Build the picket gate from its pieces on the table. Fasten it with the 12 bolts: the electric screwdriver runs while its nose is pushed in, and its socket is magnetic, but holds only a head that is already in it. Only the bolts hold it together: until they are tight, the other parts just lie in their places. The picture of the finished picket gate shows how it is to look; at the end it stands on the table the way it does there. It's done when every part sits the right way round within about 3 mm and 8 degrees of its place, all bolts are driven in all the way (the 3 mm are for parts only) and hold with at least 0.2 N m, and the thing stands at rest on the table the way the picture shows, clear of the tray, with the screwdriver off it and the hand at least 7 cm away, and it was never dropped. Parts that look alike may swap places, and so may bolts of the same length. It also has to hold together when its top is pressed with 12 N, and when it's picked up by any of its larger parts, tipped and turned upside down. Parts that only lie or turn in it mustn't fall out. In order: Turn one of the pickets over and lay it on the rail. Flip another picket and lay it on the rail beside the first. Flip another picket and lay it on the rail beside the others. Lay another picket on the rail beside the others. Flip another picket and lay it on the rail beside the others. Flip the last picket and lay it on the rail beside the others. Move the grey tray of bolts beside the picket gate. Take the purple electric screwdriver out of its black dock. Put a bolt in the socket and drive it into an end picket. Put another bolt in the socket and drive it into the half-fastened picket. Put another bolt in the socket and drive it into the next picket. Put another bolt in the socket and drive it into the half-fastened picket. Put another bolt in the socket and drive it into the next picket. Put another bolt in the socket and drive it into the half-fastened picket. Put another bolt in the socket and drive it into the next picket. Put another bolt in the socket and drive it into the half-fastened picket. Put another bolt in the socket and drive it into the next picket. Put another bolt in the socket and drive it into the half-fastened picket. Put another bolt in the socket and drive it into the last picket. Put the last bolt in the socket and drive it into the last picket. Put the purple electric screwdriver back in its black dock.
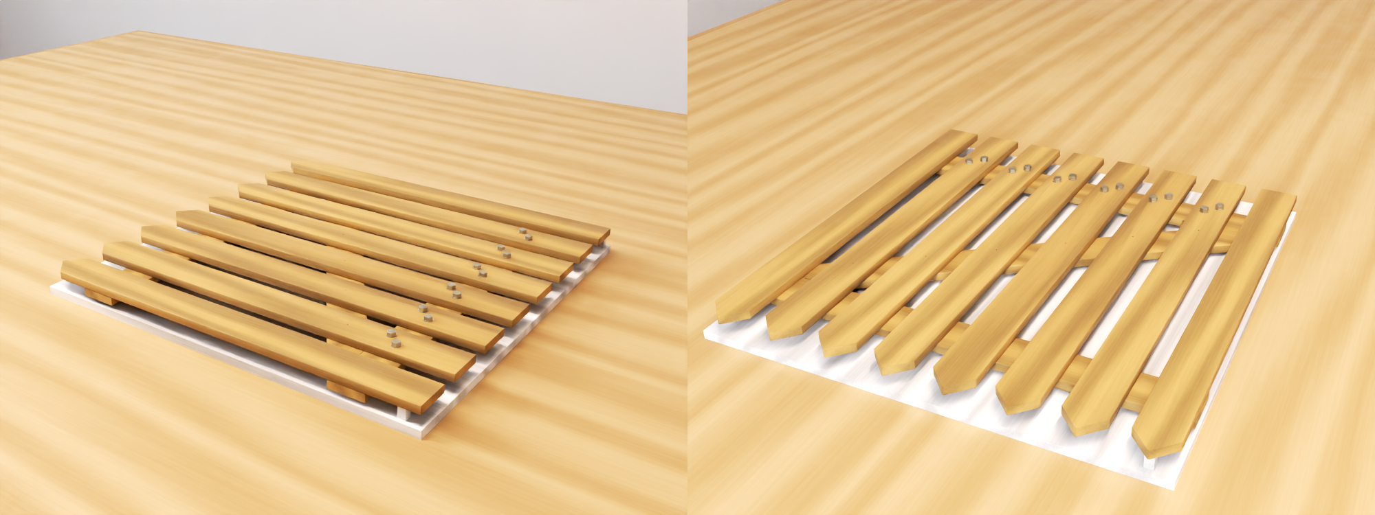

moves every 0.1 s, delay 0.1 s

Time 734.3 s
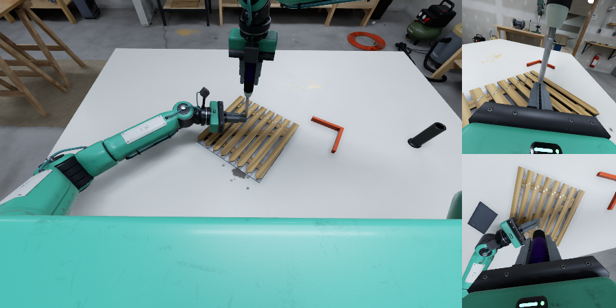C560 R512588361501600500597499478029e592510318 L513626361598516508508500400002e387614297

R500499499500531501500e494492498 L500499499
R500499499500522501500
R500500499500511501500
R500500499
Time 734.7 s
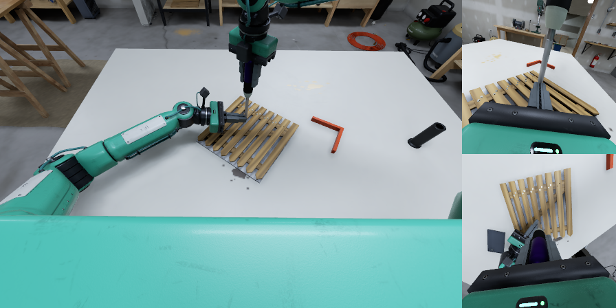C560 R512588361501600500578499437029e589506316 L513626361598516508508500400002e387614297

hold
hold
hold
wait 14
L501499499500500500515
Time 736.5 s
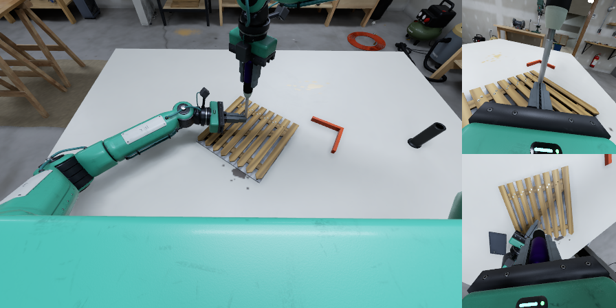C560 R512588361501600500576499435029e589506316 L513626361598517508508500400002e387614297

L501499499500500500513
hold
R501498499
L500499499
hold
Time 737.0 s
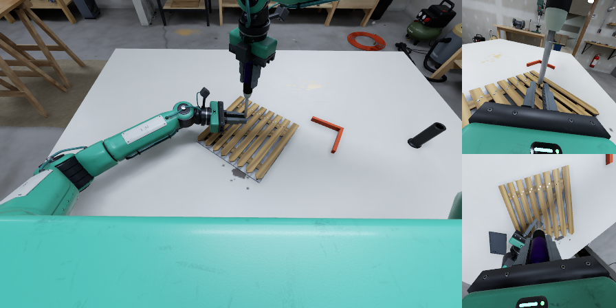C560 R512589361500600500576500435029e589506316 L513626361598516508508500400015e387614297

hold
L497499499
L493498498
L486497498500500502500
R502499499 L478498498500500504494
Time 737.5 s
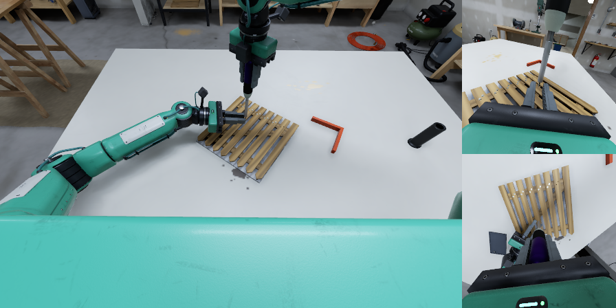C560 R512589361500600500576500435029e589506316 L511626361598517508508500400015e386613297

R508501500 L471501501501500510500
R516503502 L468504502501501517500
R528507505 L467506506501502525500
R539510507 L467510508501502531500
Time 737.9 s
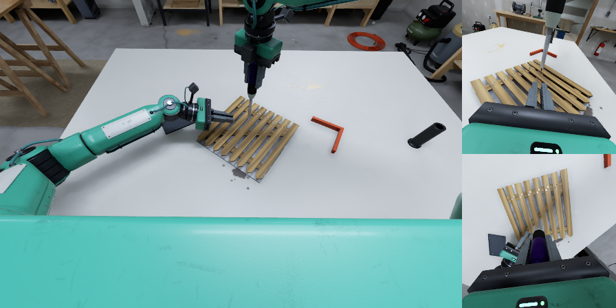C560 R517590362500600500576500435029e592507316 L499627362594534508507502400007e377604297

R547513507 L465512509502503535500e493440525
R552513506 L462512508502503536500
R552513506 L457511509503505536500
R549514506 L452512511504508535500
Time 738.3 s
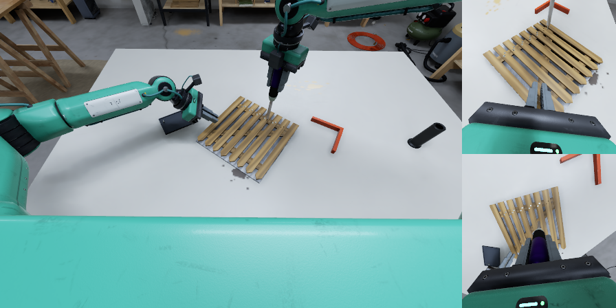C560 R536596365500600500576500435029e605511312 L483633365567574506501507400007e372581306

R540513506e521510492 L446512514504513533500
R531512504 L441512516504516532500
R519508502 L439511516503519530500
R509506500e505511501 L440511514502522527500
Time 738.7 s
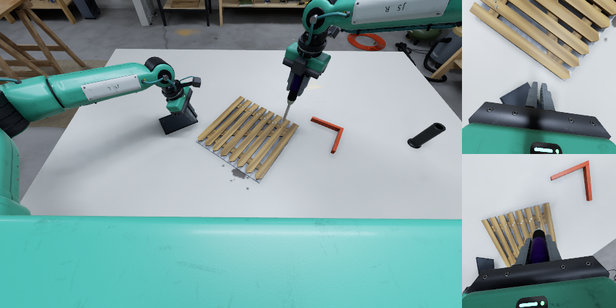C560 R552602368500600500576500435029e616516308 L460638372526596503479509403007e374568311

R503502500 L441511514501525520500e503489504
L444510515501527513500
L449508514501527507500
L455507512500525503500
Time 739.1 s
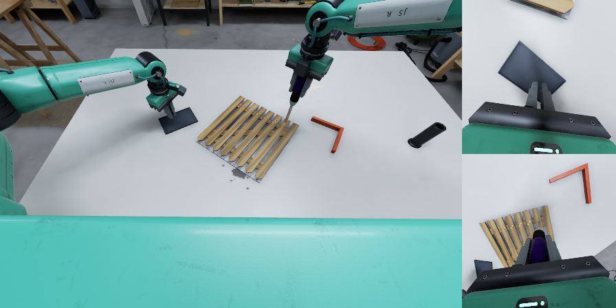C560 R553604368500600500576500435029e617518308 L435642378501600501444501417007e374563311

L466505509500519501500
L479503506500513500500
L490501502500507500500
hold
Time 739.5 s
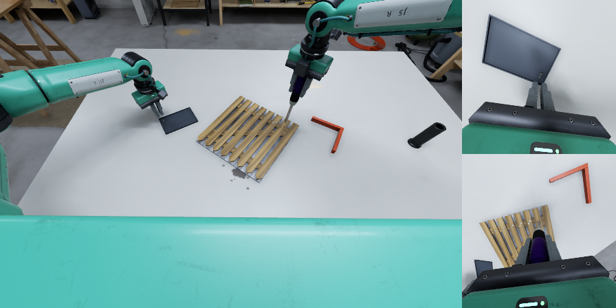C560 R553603368500600500576500435029e618518308 L423644382500600500425500434007e371563309

L500499499
hold
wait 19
R501500499 L501501498500500500503
R501503499 L503504496500501500503
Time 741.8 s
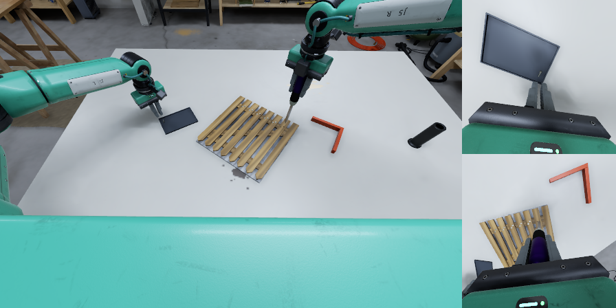C560 R553603368500600500576500435029e618518308 L422644382500600500425500434007e371564308

R501507500 L505508495500502500500
R501510500 L505511495501503500497
R501511500 L504511495
R500508499 L503508497500501500500
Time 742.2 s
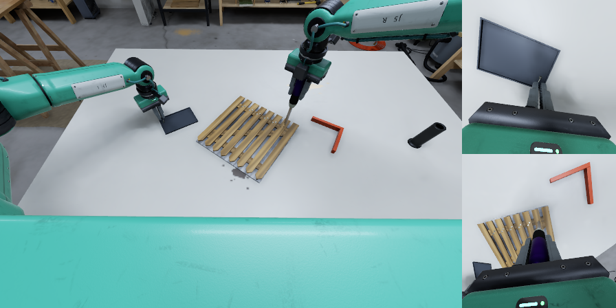C560 R554607369500600500576500435029e617519308 L424649381500600501423500436005e371565308

R500504499 L502504498
R500501499
L502499497
L504499496
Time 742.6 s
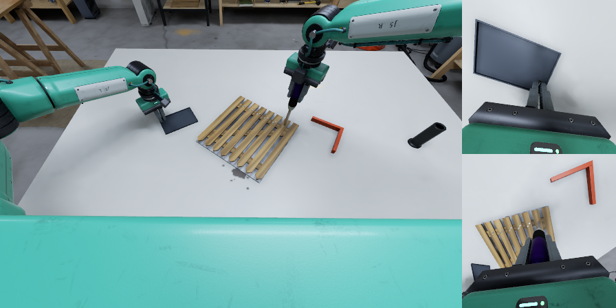C560 R553610369500600500576500435029e617521309 L425650380500600500423500437005e372566309

R501499499 L505499495
L506499494
L506499494
R500498499 L506499495
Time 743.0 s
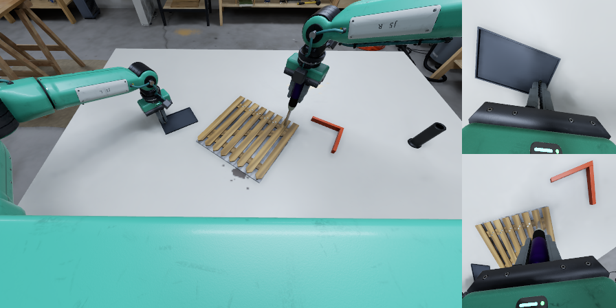C560 R554610369500600500576500435029e617521309 L427650378500600500423500437005e372566309

L505499495
L505498495
R500498499 L503499496500500500506
hold
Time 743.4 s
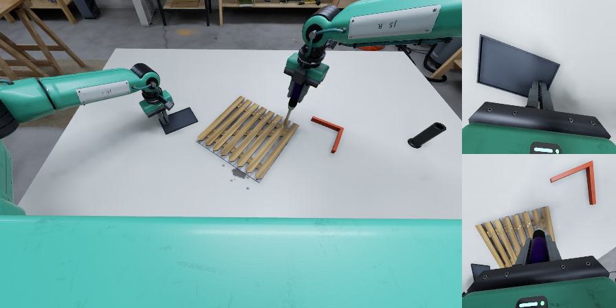C560 R554610369500600500576500435029e617521309 L429650377500600500423500437005e372566309

L500499499500503500500
L500499500500510500500
L500500501500513500500
L500501501500511500500
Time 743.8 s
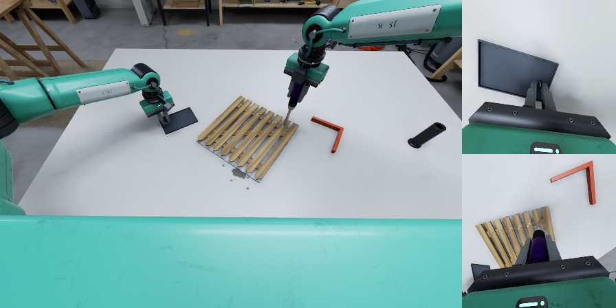C560 R554610369500600500576500435029e617521309 L429651377500600500417500444011e372566309

L500501500500506500500
L500502499500503500500
L500502499
hold
